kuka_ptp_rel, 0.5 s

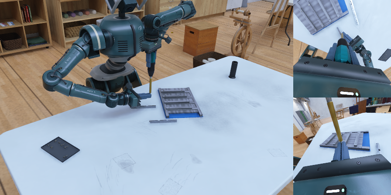R joints 46 63 -78 114 -12 27 -114, 384 -74 854, 17 98 -12, 98 -17 1, 2. L joints 123 4 -98 88 -57 86 -82, 382 -63 1036, 1 -1 -100, 30 -95 1, 33. Torso joints 309. Base. Camera 1356 -873 1575, -67 54 -50, 62 79 3

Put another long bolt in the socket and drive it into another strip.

R: GRIP(0.0)
L: PTP_REL {A1 2.01, A2 -1.00, A3 -2.44, A4 -0.71, A5 2.43, A6 -1.74, A7 19.53}
L: GRIP(0.3)
